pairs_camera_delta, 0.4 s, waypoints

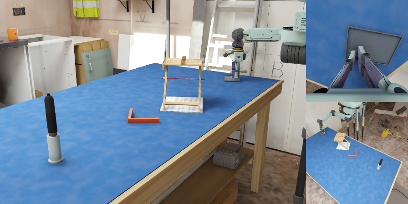R 501 -160 2034, 1 95 32, 0 -32 95, 6. Base. Camera 529, -1 -95 -32

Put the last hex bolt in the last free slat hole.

position x=-95 y=-40 z=-103 rotation rx=-0.4 ry=+1.7 rz=+0.4 grip=-6 | base forward=+0 left=+0 turn_left=+0.0
